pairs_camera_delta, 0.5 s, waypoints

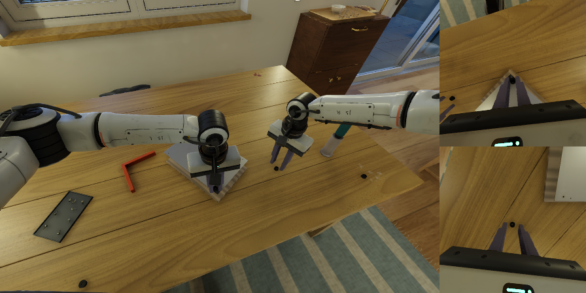R 218 63 675, 0 65 76, -68 -56 48, 32. L -14 129 572, 0 64 77, -98 17 -13, 16. Base. Camera 1352, 0 -65 -76

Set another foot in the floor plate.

R: position x=+0 y=+0 z=+0 | L: rotation rx=-0.3 ry=-18.3 rz=-21.6 grip=-2 | base forward=+0 left=+0 turn_left=+0.0
